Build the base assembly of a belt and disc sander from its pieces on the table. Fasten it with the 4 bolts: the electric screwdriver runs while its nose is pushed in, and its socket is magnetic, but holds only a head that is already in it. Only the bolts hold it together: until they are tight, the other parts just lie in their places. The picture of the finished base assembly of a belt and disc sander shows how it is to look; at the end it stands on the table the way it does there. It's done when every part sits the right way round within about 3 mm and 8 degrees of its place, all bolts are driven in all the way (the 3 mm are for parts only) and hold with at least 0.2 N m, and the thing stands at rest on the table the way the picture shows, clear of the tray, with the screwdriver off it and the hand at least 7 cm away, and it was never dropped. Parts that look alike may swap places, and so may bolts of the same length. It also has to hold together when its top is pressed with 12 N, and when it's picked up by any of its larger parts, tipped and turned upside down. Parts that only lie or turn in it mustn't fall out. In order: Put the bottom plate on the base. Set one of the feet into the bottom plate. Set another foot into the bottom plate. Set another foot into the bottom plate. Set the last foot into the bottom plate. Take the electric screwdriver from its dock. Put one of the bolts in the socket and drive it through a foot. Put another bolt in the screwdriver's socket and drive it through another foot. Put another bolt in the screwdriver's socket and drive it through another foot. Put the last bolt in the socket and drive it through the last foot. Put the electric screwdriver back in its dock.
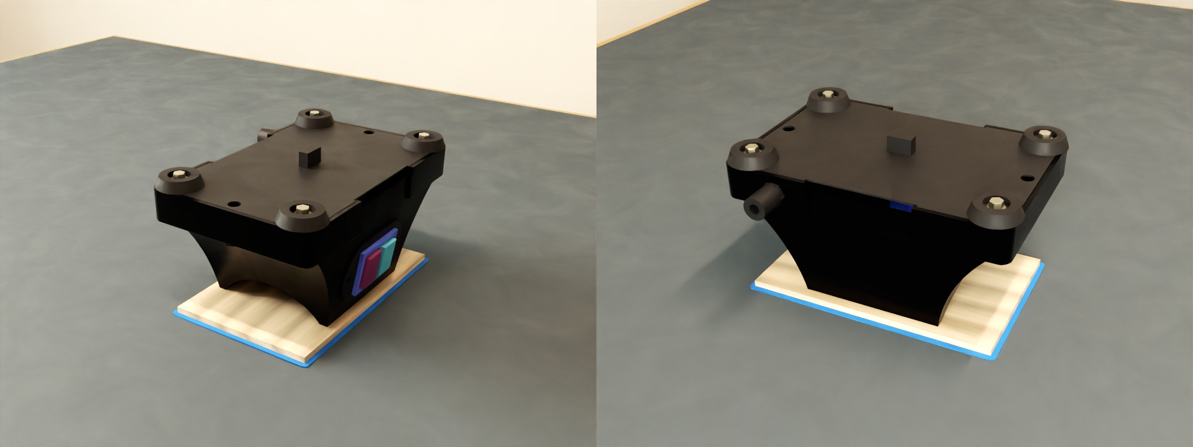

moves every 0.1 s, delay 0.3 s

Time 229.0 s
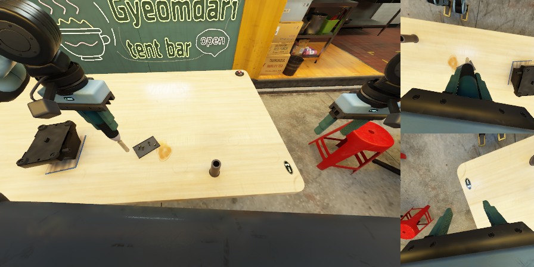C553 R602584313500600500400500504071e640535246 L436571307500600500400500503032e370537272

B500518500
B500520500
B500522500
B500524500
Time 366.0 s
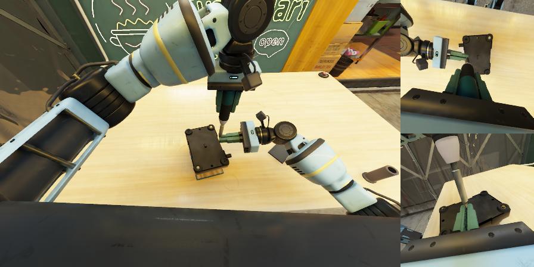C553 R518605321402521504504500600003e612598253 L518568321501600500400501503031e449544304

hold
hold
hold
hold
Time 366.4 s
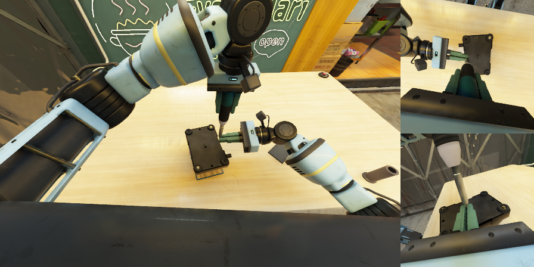C553 R518604321402521504504500600004e612598254 L518569321501600500400501503031e449544304

hold
Le504508499
hold
hold
hold
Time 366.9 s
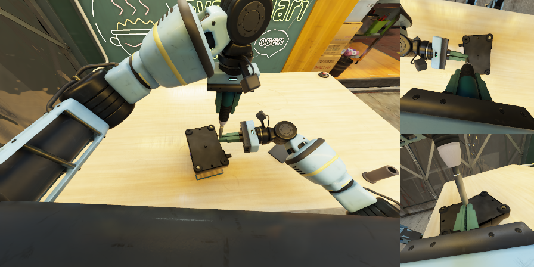C553 R518604321402521504504499600003e612598254 L518569321501600500400501503031e449544304

hold
hold
hold
hold
L500502500
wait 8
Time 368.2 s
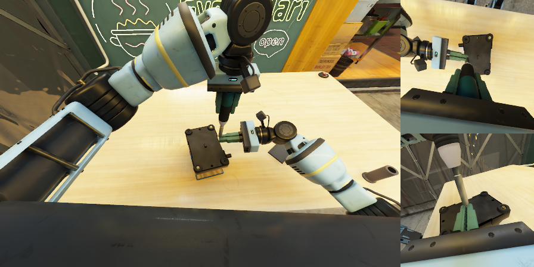C553 R518604322402521504504499600003e612598254 L518569322501600500400501503031e450546303

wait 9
R500499500500500501519
hold
hold
hold
R504501499
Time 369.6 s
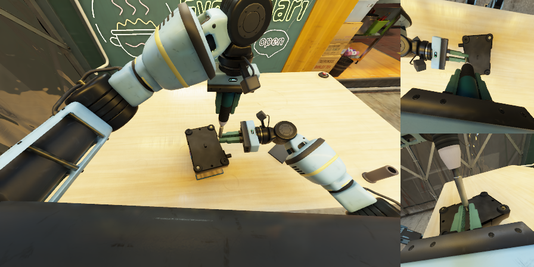C553 R518604322402520504504499600022e612598254 L518570321500600500400500503031e450546303

R515499499
R528498500501500499493
R539499502502500498500
R546504504507498493500
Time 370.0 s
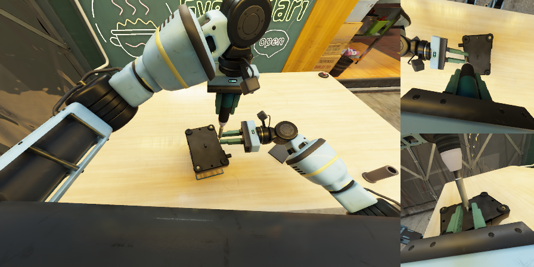C553 R520603321402520504504499600022e613598252 L518570322500600500400500503031e450547303

R548511507515494484500
R547515509522491477500 L501499496
R546517509524488474500 L503500487e498494501
R545518508523486473500 L506502478e496490501
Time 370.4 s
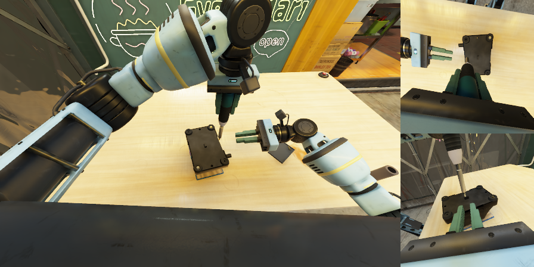C553 R536605323404527503501491600015e618594250 L518570322501600500400501503031e450547303

R546518508522484473500 L507504473e496487501
R547517509520482473500 L507506473e497486501
R548517508517479473500 L506506478e498486500
R549516509516478473500 L505506484e499488500
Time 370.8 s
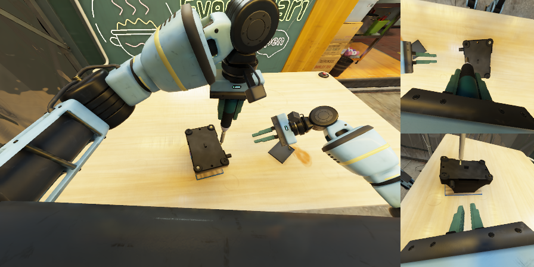C553 R559613327423564502469460586015e626583253 L521571314500600501400500503031e449543304

R549515509514476474500 L504506488e500491500
R550517509511475473500 L502508490
R550515510509474473500 L501507494500500500500e499496500
R548516509506474474500 L500508498
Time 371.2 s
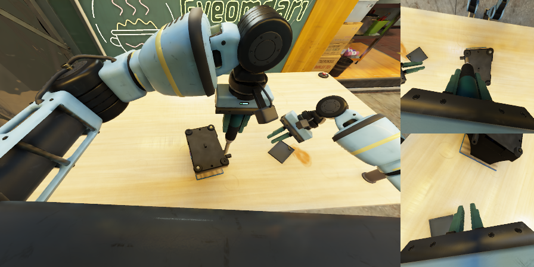C553 R577619330449586501434460564015e627577255 L523574306500600500400500503031e448539304

R545516508504475476500 L500504500
R539517506502479480500
R529519504501488488500
R518520503500496496500
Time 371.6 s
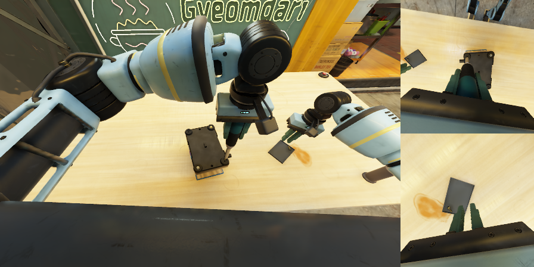C553 R598625334486599499405486528015e627573260 L523577304500600500400500503031e448538304

R509519501
R503514501
hold
R500502500
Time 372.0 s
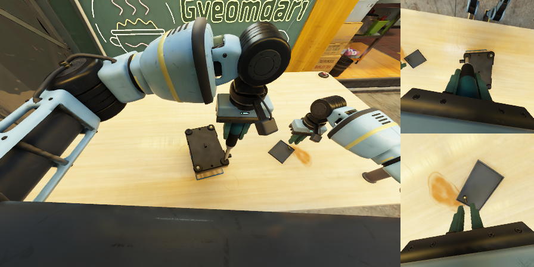C553 R609633336500600498401500513015e626573261 L523577304500600500400500503031e447538304

hold
hold
hold
hold
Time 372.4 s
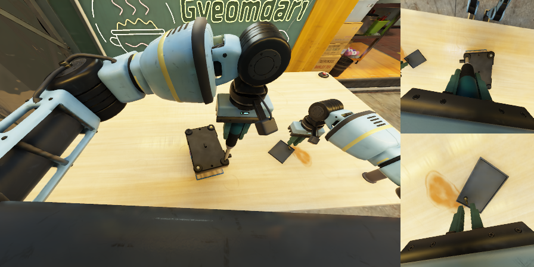C553 R610636336500600499401500513015e625574261 L523577304500600500400500503031e448538304

hold
hold
hold
hold
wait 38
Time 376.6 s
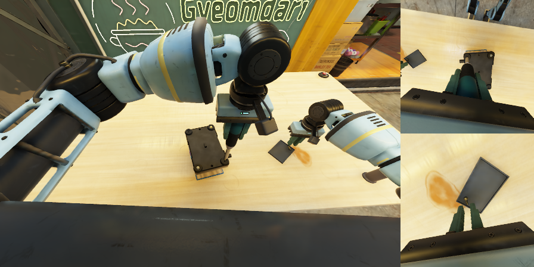C553 R610636336500600499401500513015e625574261 L523577304500600500400500503031e447538304

L500501500
L501504500
L501505500
L500503500
L500502500
L500502500
L500502499
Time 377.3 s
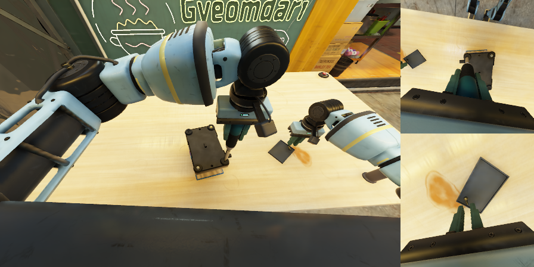C553 R610636336500600499401500513015e625574261 L524579304500600500400500503031e448539304

L500501499
hold
L500500500
L500501500
